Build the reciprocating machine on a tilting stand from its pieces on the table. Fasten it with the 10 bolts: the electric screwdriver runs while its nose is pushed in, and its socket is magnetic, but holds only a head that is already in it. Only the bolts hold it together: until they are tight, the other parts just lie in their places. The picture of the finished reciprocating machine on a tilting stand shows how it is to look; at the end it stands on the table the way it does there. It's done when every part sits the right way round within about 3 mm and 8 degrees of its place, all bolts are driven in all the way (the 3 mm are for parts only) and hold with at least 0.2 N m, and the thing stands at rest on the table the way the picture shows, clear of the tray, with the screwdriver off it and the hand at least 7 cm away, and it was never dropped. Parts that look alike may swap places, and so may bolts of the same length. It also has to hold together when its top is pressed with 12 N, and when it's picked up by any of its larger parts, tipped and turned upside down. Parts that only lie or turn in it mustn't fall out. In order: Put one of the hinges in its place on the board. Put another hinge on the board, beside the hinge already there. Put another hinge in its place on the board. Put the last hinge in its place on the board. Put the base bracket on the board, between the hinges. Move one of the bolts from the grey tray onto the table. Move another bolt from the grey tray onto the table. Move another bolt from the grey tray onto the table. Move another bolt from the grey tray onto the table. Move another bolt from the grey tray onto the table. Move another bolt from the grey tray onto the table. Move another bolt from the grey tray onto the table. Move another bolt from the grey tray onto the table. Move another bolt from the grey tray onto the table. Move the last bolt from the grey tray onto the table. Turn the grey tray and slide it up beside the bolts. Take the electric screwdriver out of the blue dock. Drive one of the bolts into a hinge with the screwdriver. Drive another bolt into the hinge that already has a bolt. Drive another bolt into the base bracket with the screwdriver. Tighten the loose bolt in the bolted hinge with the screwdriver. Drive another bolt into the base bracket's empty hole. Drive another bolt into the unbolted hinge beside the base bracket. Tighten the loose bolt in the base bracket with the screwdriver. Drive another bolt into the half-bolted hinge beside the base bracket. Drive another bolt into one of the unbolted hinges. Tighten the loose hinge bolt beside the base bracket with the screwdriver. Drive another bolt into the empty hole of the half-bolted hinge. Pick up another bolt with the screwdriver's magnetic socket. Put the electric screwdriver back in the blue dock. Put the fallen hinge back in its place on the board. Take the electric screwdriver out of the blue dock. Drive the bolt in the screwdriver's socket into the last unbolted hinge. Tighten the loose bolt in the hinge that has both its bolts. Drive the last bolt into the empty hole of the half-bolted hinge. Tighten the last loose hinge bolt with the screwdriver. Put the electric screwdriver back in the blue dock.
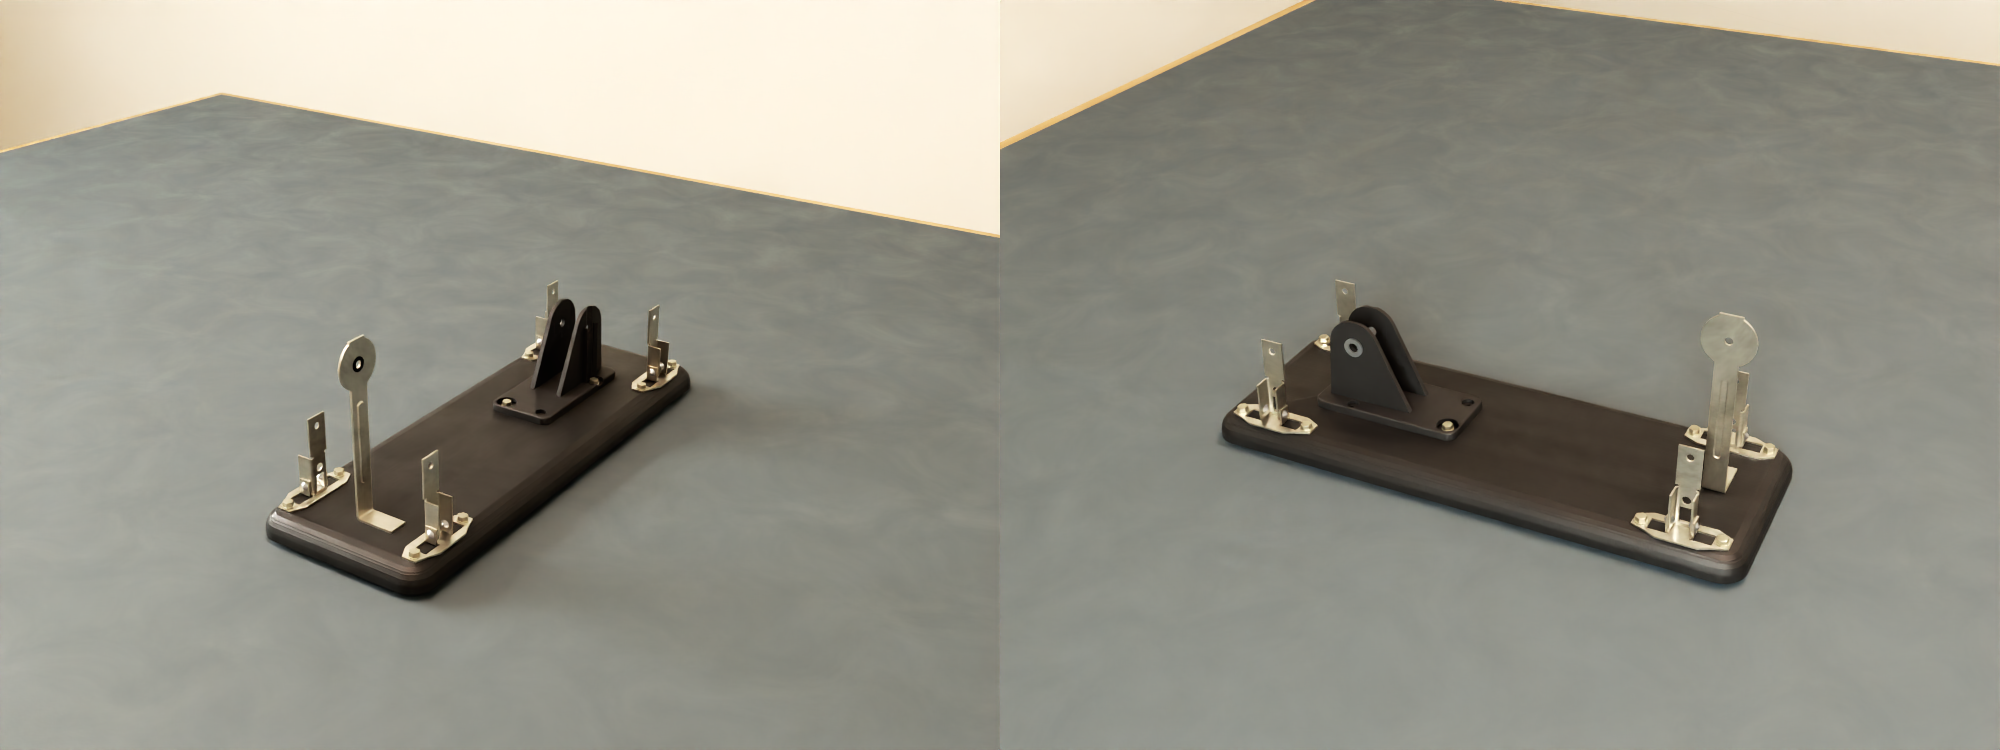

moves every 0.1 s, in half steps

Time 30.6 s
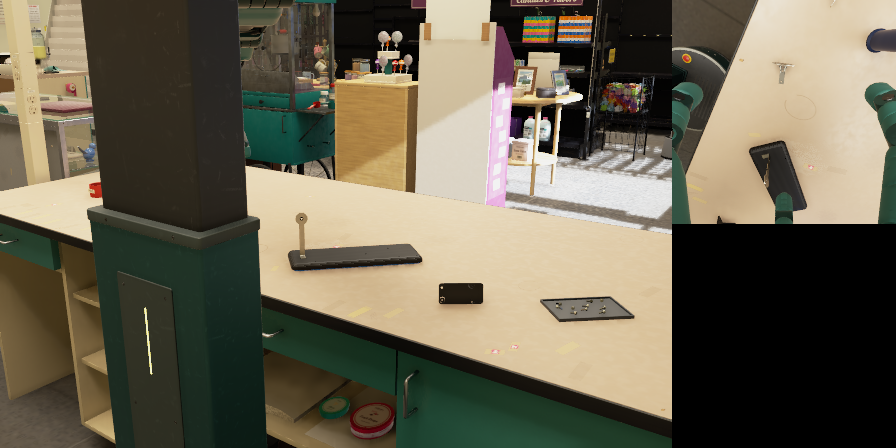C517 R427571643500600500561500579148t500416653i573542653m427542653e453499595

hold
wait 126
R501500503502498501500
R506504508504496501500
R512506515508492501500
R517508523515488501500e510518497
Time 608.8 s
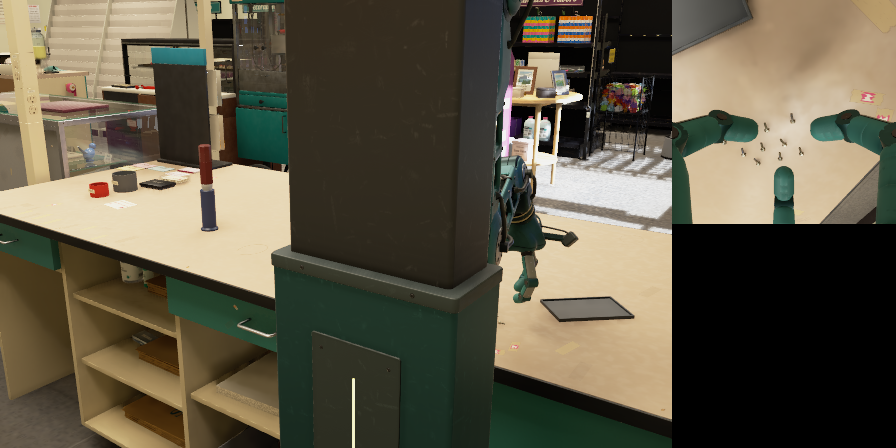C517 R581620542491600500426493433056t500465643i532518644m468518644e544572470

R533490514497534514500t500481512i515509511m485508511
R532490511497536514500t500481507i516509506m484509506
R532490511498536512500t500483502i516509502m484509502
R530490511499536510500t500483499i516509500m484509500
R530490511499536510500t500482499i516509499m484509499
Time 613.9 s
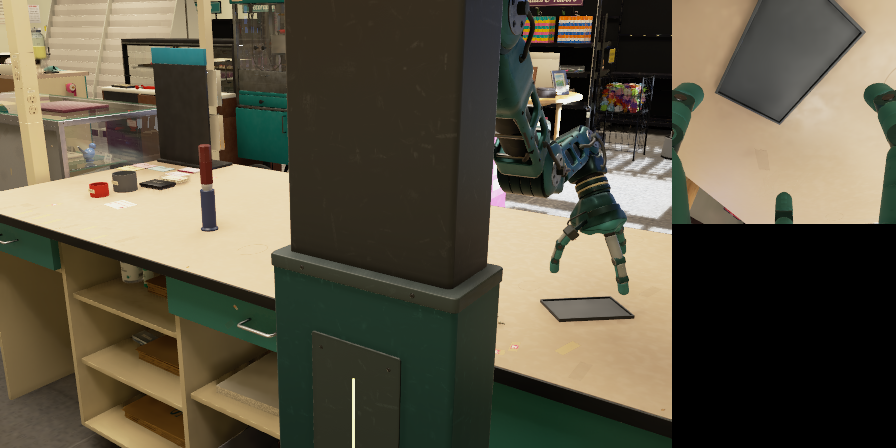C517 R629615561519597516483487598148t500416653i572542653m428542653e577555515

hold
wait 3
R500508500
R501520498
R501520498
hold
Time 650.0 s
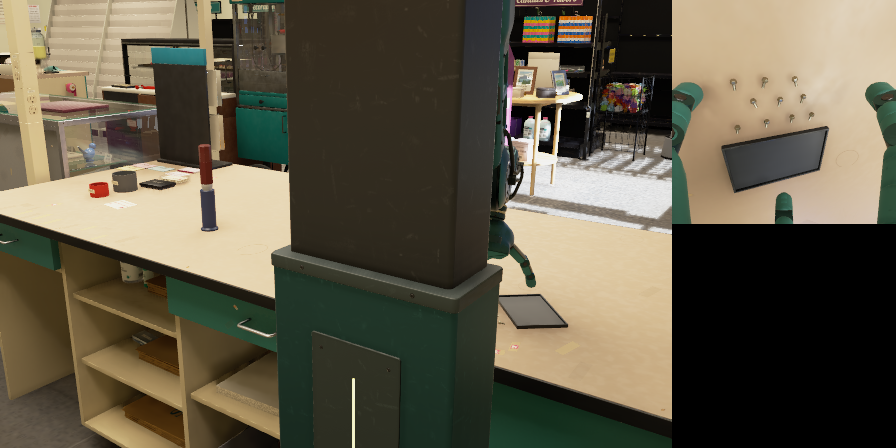C517 R571620549512595529546469583148t500416653i573542653m427542653e549552485

R502500501498520506500
R500500500498520506500
R500500500498520506500
R502500501498520506500
R502500501498520506500
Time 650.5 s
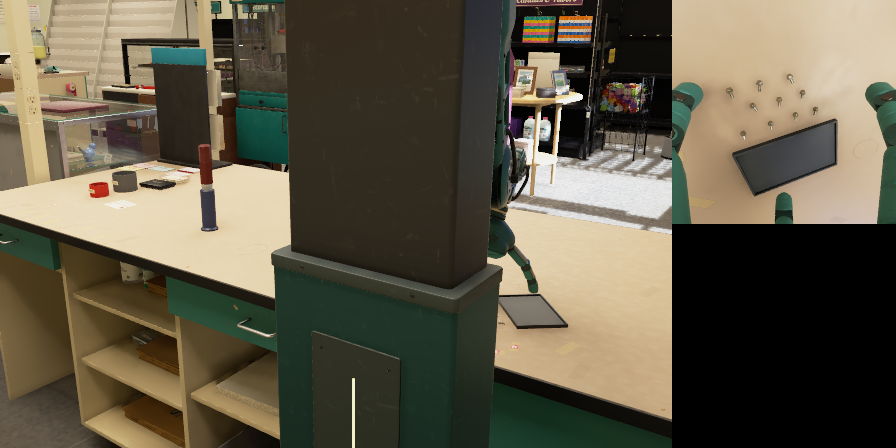C517 R571620549512596525563473573148t500416653i573542653m427542653e551552487

R500500500497520508500
R500502500495518507500
R502504501494518506500
R502504501493518508500
R502504501493518508500
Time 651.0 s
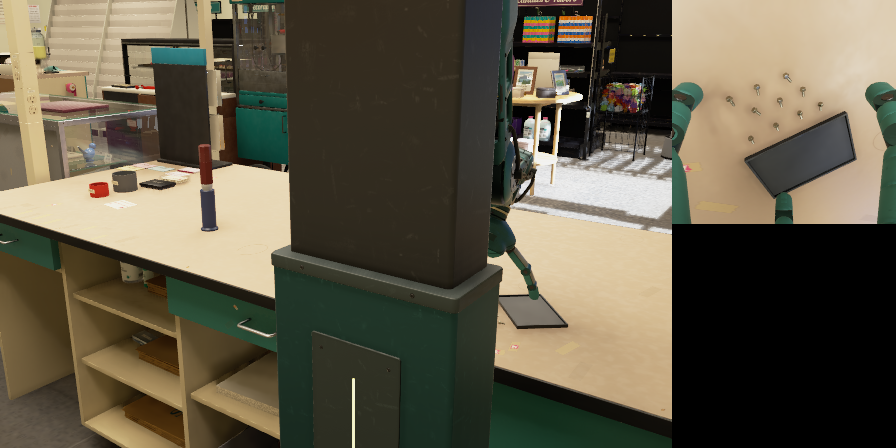C517 R571621549510598518576481562148t500416653i573542653m427542653e553551489

R500506500489516507500
R499506502487514508500
R501506503486512510500
R501508503486512510500
R502510501486518510500
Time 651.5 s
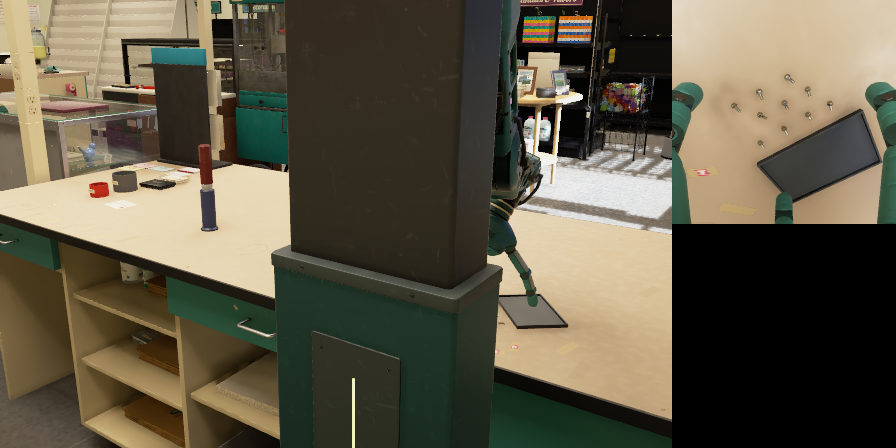C517 R571623549504600506585494552148t500416653i573542653m427542653e557547497

R502514501488526509500
R503516499494532506500
R501514498497534503500
R501512498500528500500
R500510500500522500500
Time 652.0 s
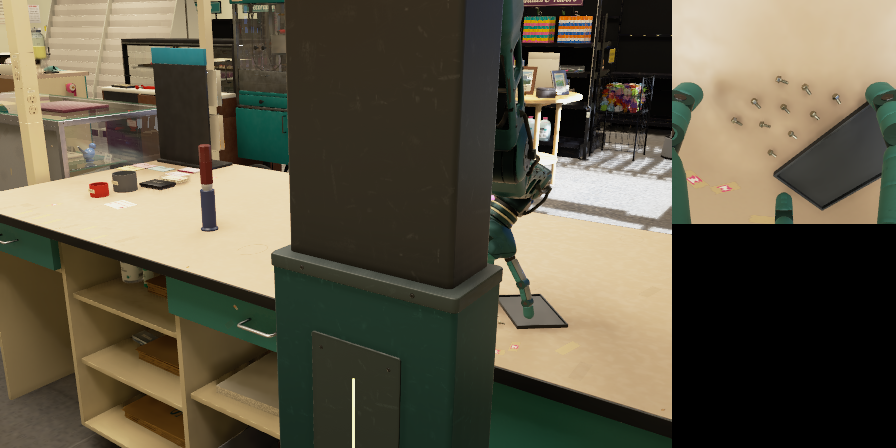C517 R572627548500600499596501528148t500416653i573542653m427542653e560546499

R500506500500514500500
hold
hold
hold
hold
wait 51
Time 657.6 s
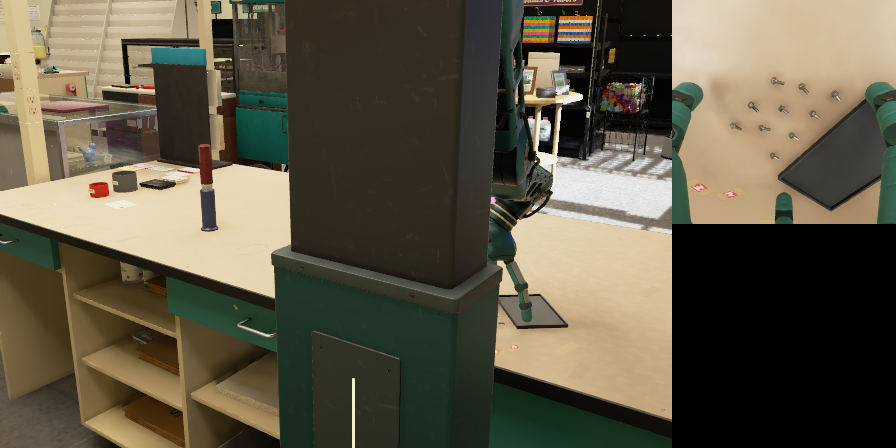C517 R572627548500600499598501522148t500416653i573542653m427542653e560546498

R500492500
R501470503
R504446512503504499500t500504500i496498500m504498500
R511428529507514498500t500510500i491495500m508495500
R516420544510520497500t500511499i490494499m509495499
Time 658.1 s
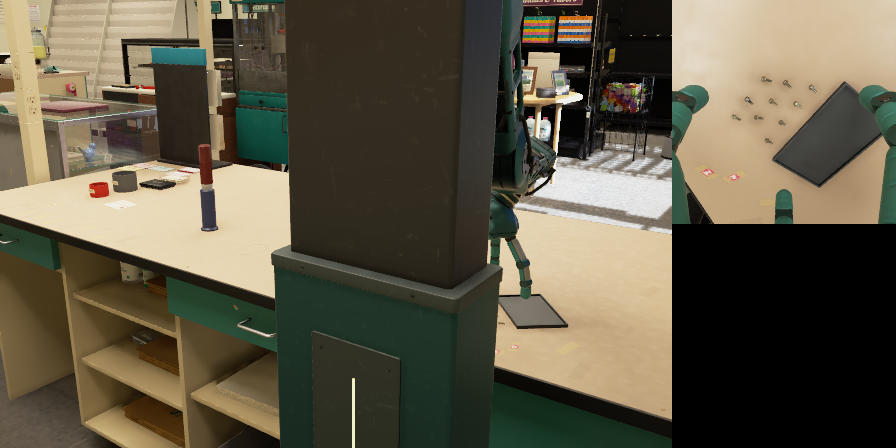C517 R573615553501600503599499516137t500423653i567538653m433538653e559547496

R519418553510522497500t500509499i491495499m509495499
R518424551510520497500t500507499i491495499m509495499
R515440541510518497500t500506500i496498500m504498500
R510460527507512498500t500506500i495497500m505497500
R504482512t500499501
